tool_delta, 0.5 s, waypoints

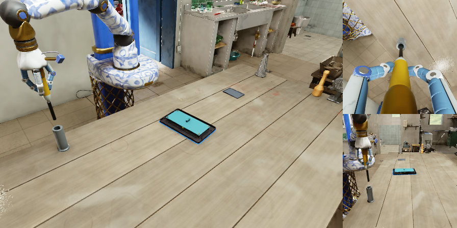R -440 394 698, 1 100 4, -45 4 -89, 19, tips 0 -20 146, 9 17 145, -13 5 145. Base. Camera 679, 2 57 82, 100 -4 0

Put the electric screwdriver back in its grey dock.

R500500521500499500508t500533479i469466464m535484470
